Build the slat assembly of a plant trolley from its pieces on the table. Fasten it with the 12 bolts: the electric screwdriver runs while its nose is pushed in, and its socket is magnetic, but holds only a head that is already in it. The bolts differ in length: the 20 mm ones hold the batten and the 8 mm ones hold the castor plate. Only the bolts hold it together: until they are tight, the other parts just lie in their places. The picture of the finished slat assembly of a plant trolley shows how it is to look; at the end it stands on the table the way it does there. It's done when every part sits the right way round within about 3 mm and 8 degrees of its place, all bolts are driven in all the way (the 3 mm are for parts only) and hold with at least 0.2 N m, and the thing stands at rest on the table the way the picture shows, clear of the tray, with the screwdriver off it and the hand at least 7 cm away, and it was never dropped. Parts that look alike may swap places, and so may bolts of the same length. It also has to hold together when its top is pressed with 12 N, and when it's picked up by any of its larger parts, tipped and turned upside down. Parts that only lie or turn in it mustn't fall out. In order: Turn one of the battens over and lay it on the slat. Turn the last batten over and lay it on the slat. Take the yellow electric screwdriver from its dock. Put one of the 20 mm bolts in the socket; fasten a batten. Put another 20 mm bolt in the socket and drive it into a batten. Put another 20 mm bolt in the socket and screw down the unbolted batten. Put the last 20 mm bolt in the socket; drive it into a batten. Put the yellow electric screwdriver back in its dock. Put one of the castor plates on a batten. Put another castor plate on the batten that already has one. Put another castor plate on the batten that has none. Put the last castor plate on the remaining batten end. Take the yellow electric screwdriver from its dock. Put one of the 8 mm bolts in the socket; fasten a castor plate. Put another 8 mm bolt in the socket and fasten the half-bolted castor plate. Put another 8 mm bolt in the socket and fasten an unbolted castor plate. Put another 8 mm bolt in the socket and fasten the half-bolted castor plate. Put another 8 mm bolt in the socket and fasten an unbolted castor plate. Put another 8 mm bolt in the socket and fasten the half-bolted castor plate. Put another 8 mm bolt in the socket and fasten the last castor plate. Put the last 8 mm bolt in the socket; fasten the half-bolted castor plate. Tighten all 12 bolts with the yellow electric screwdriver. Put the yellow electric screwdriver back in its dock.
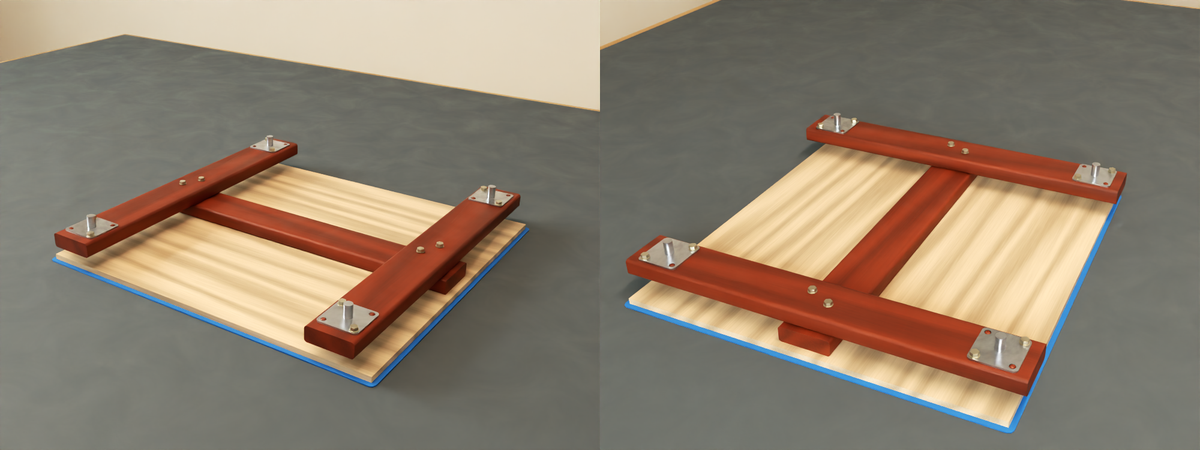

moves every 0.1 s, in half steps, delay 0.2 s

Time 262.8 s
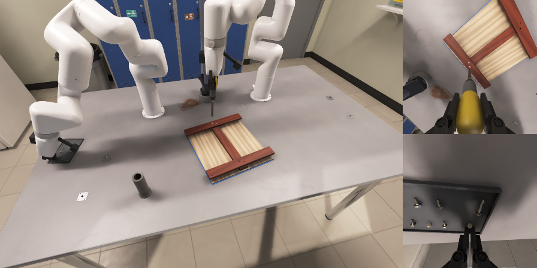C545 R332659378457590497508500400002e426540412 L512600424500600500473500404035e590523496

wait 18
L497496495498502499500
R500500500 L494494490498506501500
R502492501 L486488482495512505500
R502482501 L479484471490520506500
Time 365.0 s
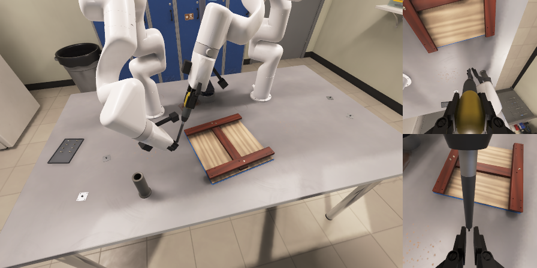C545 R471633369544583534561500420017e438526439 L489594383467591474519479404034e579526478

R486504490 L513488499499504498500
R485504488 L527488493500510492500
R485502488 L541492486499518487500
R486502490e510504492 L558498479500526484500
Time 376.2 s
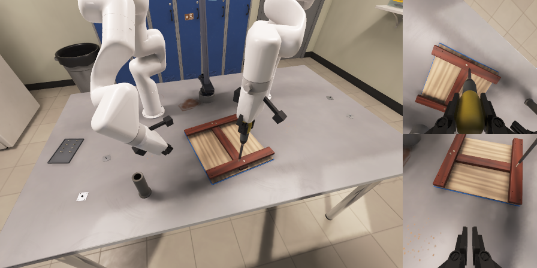C545 R466635366544583534561500420008e440528436 L537609365499600499435499424034e579531463

L500506500
hold
L498500501
L498500499
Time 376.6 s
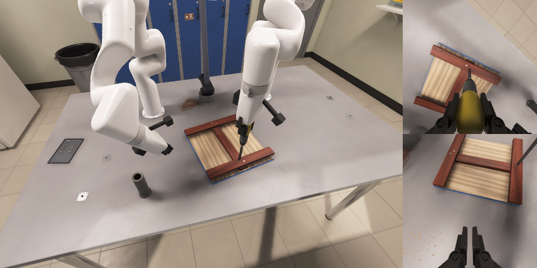C545 R466635366544583534561500420008e440528436 L537611365499600499435499424034e579531463

L499500498
L501500496
L502500499
hold
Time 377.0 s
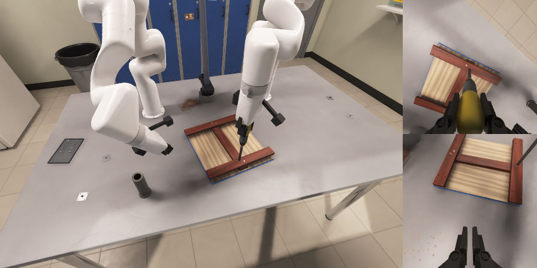C545 R466635366544583534561500420008e440528436 L537611365500600499435499424034e579531462

L503500503
hold
L501500502
L500502500
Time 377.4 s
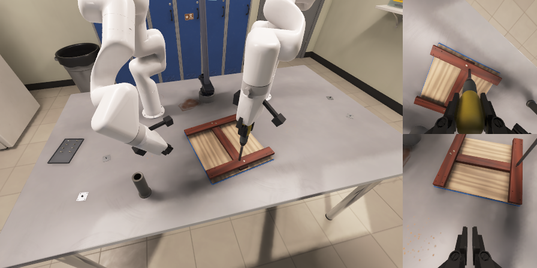C545 R466635366544583534561500420008e440528436 L538611365499600499434499424034e579531462

L498504499
L498508499
L499514502
L501516504
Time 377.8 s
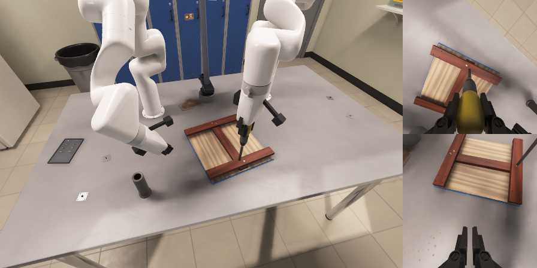C545 R466635366544583534561500420008e440528436 L538611365499600499435499424034e579531462

L501516504
hold
L501514502
hold
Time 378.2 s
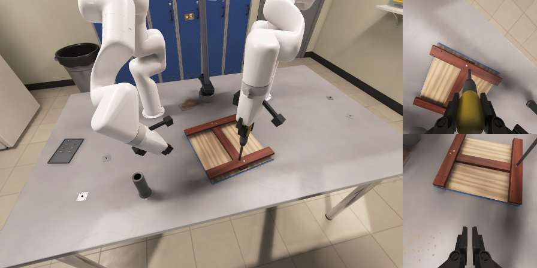C545 R466635366544583534561500420008e440528436 L538611365499600499435498424035e579531463

hold
hold
L499514502
hold
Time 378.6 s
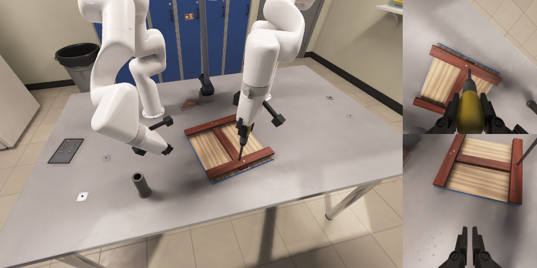C545 R466635366544583534561500420008e440528436 L538612365499600499435498424035e579531463

hold
hold
L501514502
hold
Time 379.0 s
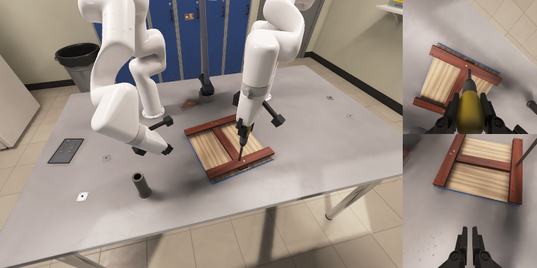C545 R466635366544583534561500420008e440528436 L537612365499600499435499424035e579531462

hold
hold
hold
hold
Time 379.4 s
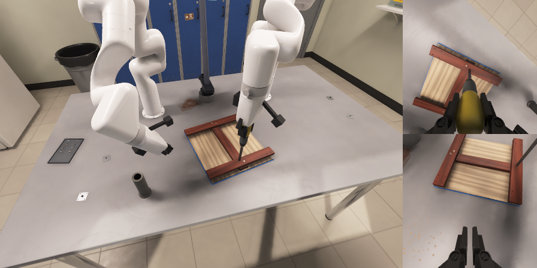C545 R466635366544583534561500420008e440528436 L538612365499600499435498424035e579531462

L499514502
hold
hold
hold
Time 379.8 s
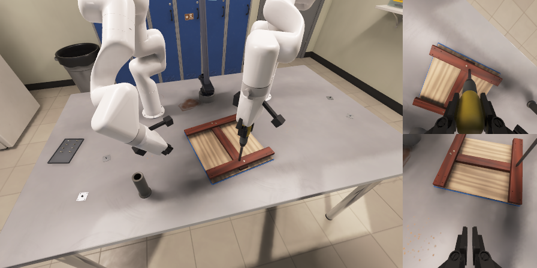C545 R466635366544583534561500420008e440528436 L538612365499600499435498424035e579531462

hold
L499514502
hold
hold
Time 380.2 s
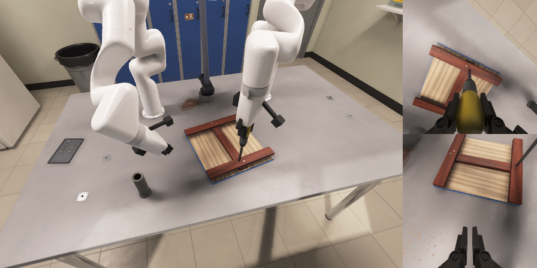C545 R466635366544583534561500420008e440528436 L537612365499600499435499424035e579531462

hold
L499514502
hold
hold
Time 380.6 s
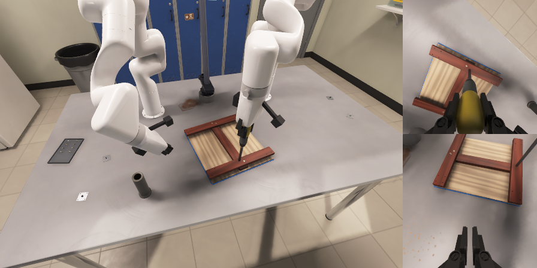C545 R466635366544583534561500420008e440528436 L537612365499600499435499424035e579531462

L501514502
hold
hold
hold
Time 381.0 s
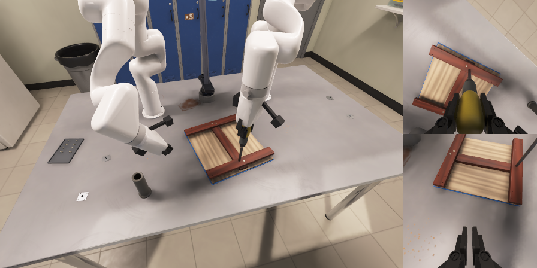C545 R466635366544583534561500420008e440528436 L537613365499600499435499424035e579531462

hold
L499514502
hold
hold
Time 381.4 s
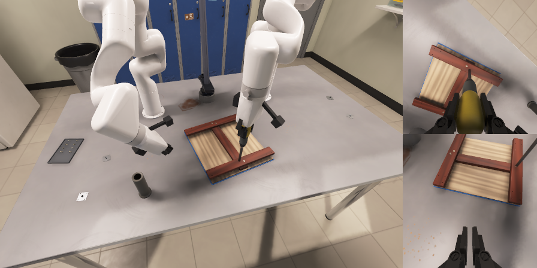C545 R466635366544583534561500420008e440528436 L538613365499600499435499424035e579531462

hold
L501514502
hold
L499514502
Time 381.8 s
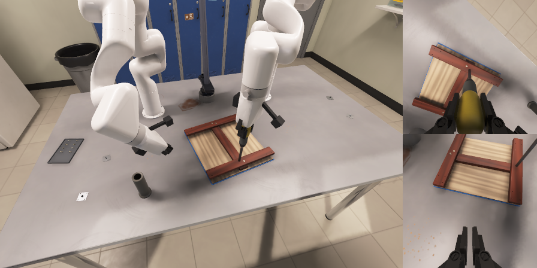C545 R466635366544583534561500420008e440528436 L537613365499600499435499424035e579531462

hold
hold
hold
hold
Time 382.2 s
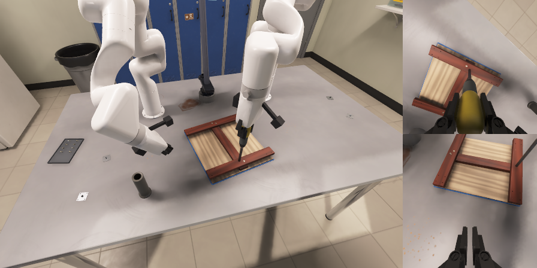C545 R466635366544583534561500420008e440528436 L537613365499600499435499424035e579531462

hold
hold
hold
hold
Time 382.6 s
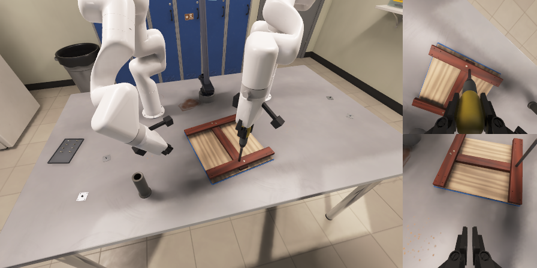C545 R466635366544583534561500420008e440528436 L537613365500600499435499424035e579531462

hold
hold
hold
hold
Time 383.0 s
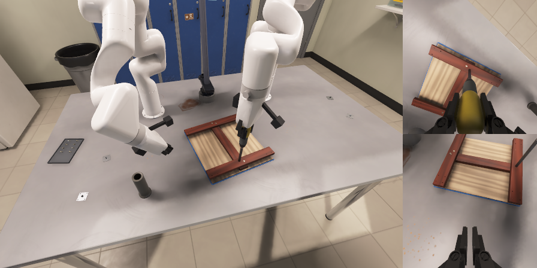C545 R466635366544583534561500420008e440528436 L537613365499600499435499424034e579531462

hold
hold
hold
hold
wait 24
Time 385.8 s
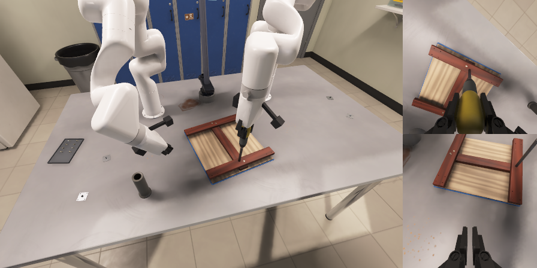C545 R466635366544583534561500420008e440528436 L537613365500600499435499424034e579531462

hold
hold
hold
hold
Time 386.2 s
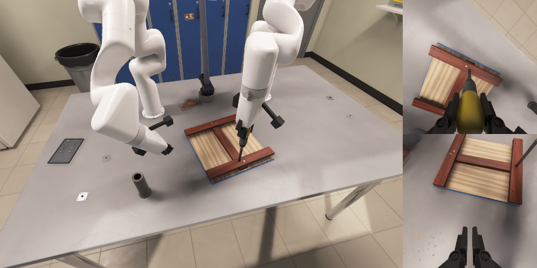C545 R466635366544583534561500420008e440528436 L537613365500600499435499424034e579531462

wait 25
R502500501502502501540
R506498500504506501540 L501510502
R513494499510512503540 L501506502
R521490500517522505540 L499500502
R529488502525532507533 L499494502
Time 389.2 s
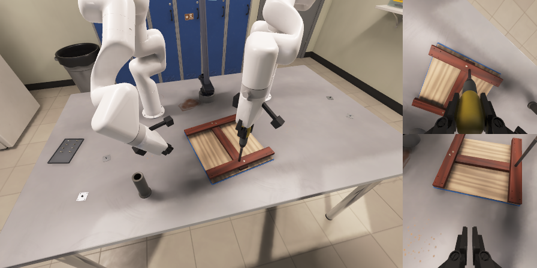C545 R466634366544583534559501419009e441528436 L537613365499600499435499424034e579531462

R535484501532540511500 L499482502
R539482500538544513500 L499466504
R541482501540544513500 L502448507
R543480501542544514500 L506446516500498500500
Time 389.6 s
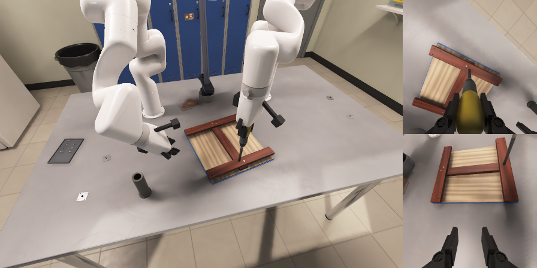C545 R472632366548579538539520410044e442528434 L538612365499600498435498424034e579531463

R546478500542544514500 L512452530500496500500
R543482501543544516500 L514462541
R543482501545542517500 L516476548500496500500
R545480502545540517500 L514492545
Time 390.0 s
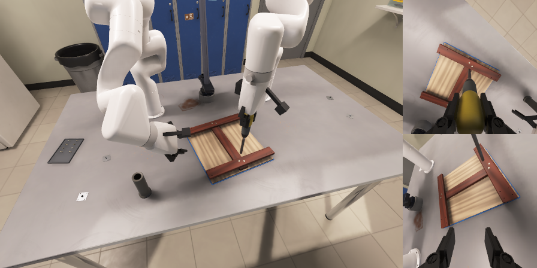C545 R482627366554572544505550413050e446530431 L539602369499600499436499423034e581529467

R541480501545540519500e522512487 L510502532502498501500
R541480501545538519500 L505506518502498501500
R542480499547536519500 L504504507
R544478500548536522500
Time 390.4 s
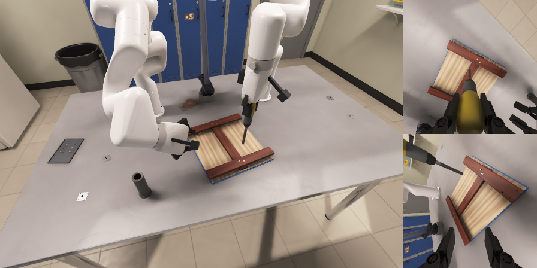C545 R491623366559564550472574438050e449533428 L542599378499600499437499422034e584526476

R544480500550536522500
R542480499548532522500
R541482501549532524500
R543480501549530524500
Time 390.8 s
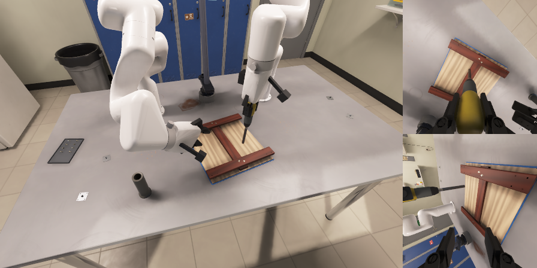C545 R501618365563555554448582478050e453535425 L542600379499600499438499422034e585525477

R543482501551528524500
R541480501551526524500
R542478499549526524500
R543480501551524526500e519516491
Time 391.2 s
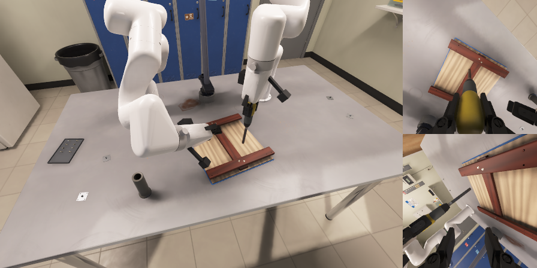C545 R510615365567546559433571522050e456538422 L542600379499600499438499422034e585525477

R545482504553522527500
R545482504551520526500
R541482501549520526500
R542486507544516522500
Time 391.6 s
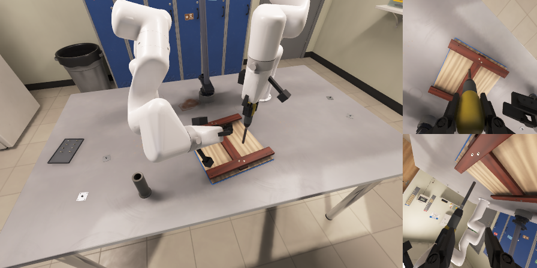C545 R520611366569536563428541556050e460541420 L542600379499600499438499422034e585525477

R540492513535512518500
R537498516524508511500
R532504519515504506500
R526508520
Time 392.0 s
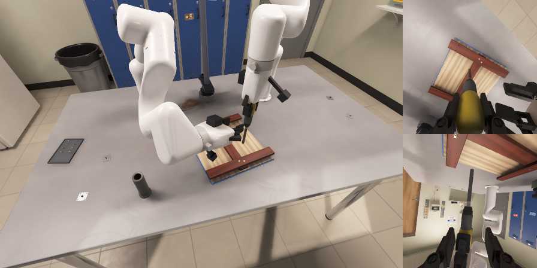C545 R529608367571528564432507573050e462544419 L542600379499600499438499422034e585525477

R519504515
R512500509
R507500506
hold
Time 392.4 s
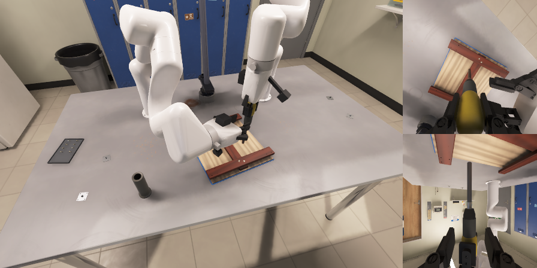C545 R534609371572525565433500574050e463543420 L542600379499600499438499422034e585525477

R502500501
hold
hold
hold
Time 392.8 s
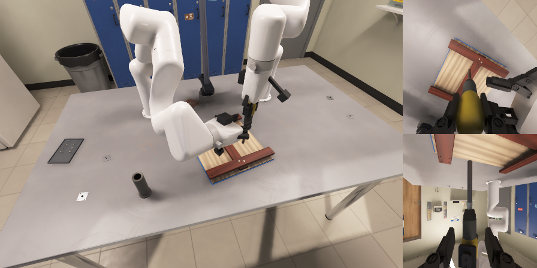C545 R535609372572525565433501574050e463543420 L542600379499600499438499422034e585525477

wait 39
R499500502
R505502505
R510502509
R517504515
R520506518
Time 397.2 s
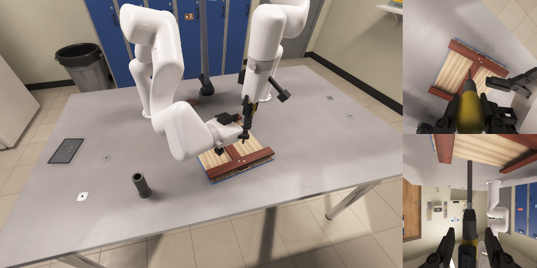C545 R536609372572526565433501574050e463543421 L542600379499600499438499422034e585525477

R522506518e511498513
R519504515
R513504512
R511504507500502500460
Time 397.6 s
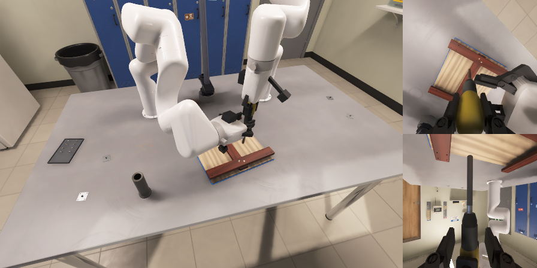C545 R540610376572525565433501574050e465542423 L542600379499600499438499422034e585525477

R509502507500500500460
R503502503500500500460
R500500500500500500460
R499500502500500500464
